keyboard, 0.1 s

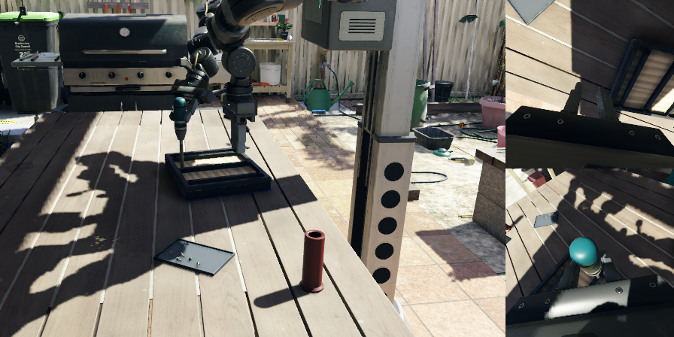R -204 343 1373, -29 64 -72, -93 0 37, 36. L -30 362 1161, 0 100 0, -35 0 94, 28. Base. Camera 543, 1 34 94, 100 -2 0

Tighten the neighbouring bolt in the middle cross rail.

R> x36
